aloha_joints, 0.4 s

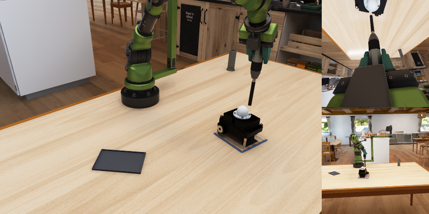R joints 17 32 29 65 -17 108 50, 464 119 287, -12 52 -84, -97 -24 -1, 35. Camera 875 -647 553, -66 58 -48, 66 75 0
[0.292, 0.566, 0.513, 1.134, -0.297, 1.877, 0.865, 0.37]

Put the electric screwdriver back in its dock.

[0.227, 0.389, 0.554, 1.356, -0.168, 1.748, 0.973, 0.00]
